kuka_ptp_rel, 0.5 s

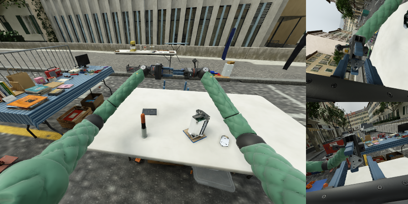R joints 58 23 -32 80 -59 66 -54, 932 -41 429, 1 100 0, 100 -1 -4, 48. L joints 61 23 -40 82 -56 58 -147, 919 -17 431, 1 -100 0, 0 0 -100, 39. Torso joints 659. Base. Camera 155 12 677, 82 12 -56, 14 -99 0

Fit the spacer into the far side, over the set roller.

R: PTP_REL {A1 0.15, A2 -0.05, A3 -0.19, A4 0.05, A5 -0.03, A6 -0.16, A7 0.67}
L: GRIP(28.8)
